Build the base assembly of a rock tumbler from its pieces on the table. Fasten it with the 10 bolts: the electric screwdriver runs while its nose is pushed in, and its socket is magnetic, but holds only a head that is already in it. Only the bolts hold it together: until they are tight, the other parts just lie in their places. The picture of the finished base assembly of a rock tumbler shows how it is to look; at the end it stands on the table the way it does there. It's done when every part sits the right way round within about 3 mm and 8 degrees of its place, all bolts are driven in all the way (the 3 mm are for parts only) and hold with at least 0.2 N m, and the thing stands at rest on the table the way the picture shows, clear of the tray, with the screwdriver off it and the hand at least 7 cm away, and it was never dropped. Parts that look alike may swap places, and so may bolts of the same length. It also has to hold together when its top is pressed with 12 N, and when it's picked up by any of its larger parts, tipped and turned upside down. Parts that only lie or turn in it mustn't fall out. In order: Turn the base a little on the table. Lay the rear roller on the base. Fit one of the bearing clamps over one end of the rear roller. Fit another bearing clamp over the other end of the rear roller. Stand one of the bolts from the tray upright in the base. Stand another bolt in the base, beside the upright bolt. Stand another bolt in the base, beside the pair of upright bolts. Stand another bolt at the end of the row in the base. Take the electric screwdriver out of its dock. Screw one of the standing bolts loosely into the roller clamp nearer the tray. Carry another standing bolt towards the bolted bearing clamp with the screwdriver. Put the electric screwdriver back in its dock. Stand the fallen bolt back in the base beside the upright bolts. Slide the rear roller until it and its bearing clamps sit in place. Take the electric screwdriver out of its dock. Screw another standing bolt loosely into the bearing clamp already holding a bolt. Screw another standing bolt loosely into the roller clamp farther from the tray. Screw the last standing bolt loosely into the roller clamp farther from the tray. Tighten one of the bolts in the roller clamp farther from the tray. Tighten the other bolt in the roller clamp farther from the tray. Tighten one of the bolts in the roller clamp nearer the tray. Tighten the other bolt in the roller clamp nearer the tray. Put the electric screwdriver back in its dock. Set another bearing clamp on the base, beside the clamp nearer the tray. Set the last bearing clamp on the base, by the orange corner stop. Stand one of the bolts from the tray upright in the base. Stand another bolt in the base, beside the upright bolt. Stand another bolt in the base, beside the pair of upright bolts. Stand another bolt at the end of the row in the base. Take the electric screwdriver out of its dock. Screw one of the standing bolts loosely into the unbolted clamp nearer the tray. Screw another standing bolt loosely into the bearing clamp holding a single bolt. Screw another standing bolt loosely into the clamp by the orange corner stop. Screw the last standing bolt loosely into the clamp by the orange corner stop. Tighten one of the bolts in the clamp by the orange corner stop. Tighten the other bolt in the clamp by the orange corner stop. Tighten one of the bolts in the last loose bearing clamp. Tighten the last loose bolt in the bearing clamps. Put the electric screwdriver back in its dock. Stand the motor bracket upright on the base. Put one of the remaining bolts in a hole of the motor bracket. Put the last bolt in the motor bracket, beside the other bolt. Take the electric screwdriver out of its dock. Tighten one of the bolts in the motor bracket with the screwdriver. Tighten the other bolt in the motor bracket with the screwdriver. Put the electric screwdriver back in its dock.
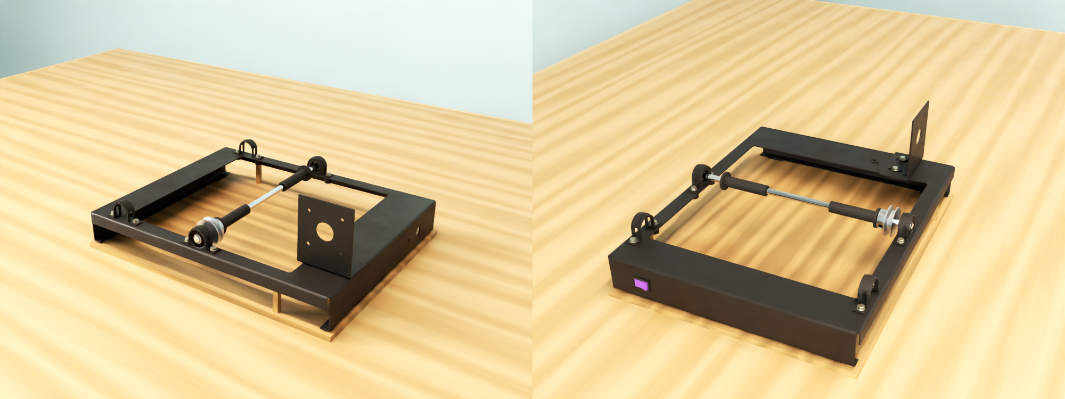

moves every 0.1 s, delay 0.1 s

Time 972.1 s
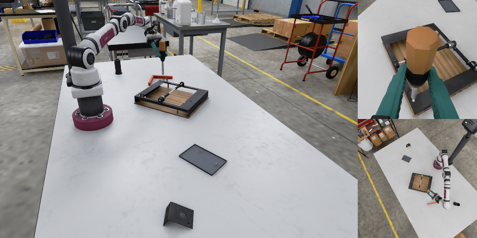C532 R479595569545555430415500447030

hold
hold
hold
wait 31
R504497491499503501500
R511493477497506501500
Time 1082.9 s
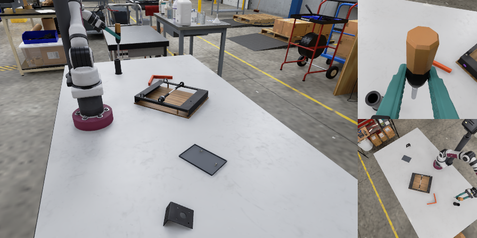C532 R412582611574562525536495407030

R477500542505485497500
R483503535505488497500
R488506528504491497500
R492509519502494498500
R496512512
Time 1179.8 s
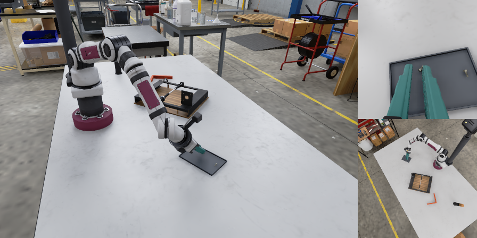C532 R520638421550568554558520421015

R499498499505506484500
R499498499504507484500
R498498499502508485500
R498498499500509486500
R498498499499510487500
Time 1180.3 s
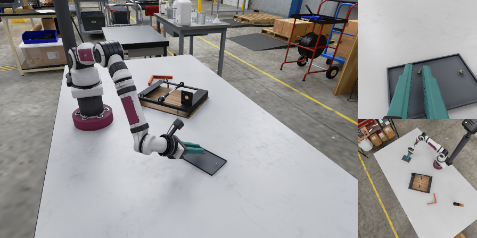C532 R520637420573546551553510416015

R498499498498509489500
R498500498498507492500
R499500499499504496500
hold
hold
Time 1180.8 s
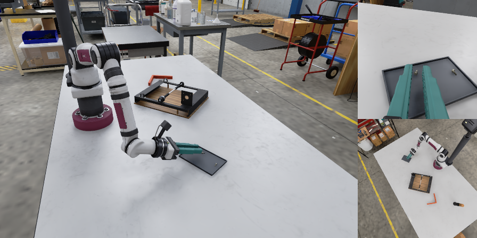C532 R519637419586534539541500409015

hold
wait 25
R501501501500502500497
R503502502501506500507
R505503503501509499500
R505504503501510500500
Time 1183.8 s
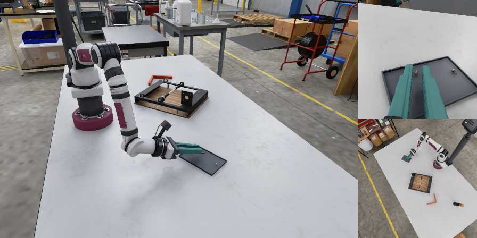C532 R519637420587534536539500408014

R504505503500509500500
R504506502499508501500
R503506502499506501500
R503505502
R503505501500501500500
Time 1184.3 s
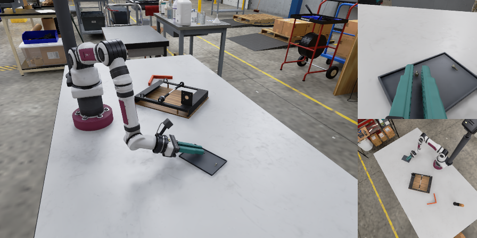C532 R522640421592534521523500403012

R503503500500501500500
R502502501
R501501501
hold
hold
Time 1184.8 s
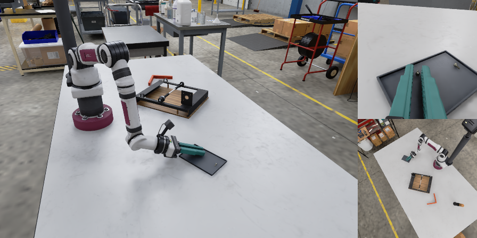C532 R523641422592534520521500402012

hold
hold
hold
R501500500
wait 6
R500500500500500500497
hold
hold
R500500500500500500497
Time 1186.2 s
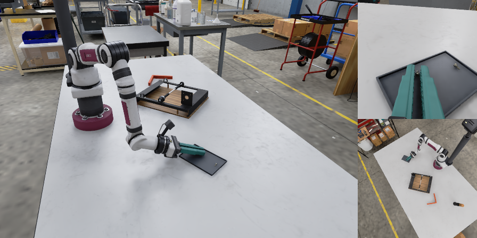C532 R523641422592534520521500402008

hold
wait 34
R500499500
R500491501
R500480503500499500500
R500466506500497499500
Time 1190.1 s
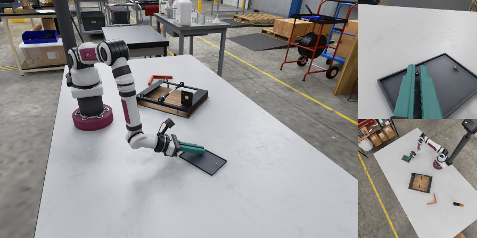C532 R523639422592534520521500402007

R499455510500496498500
R499449513500495499500
R499448515501493499500
R499452520502490501500
R499458527503487504500
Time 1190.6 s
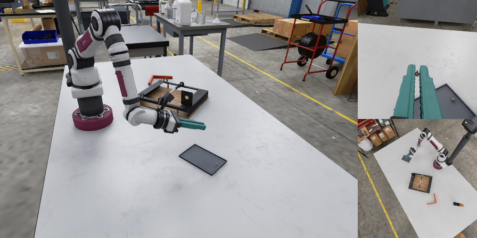C532 R522614428590533528529500404006

R498469532504485507500
R496479533504484509500
R495486534502484512500
R495490534500484513500
R495493532499485513500
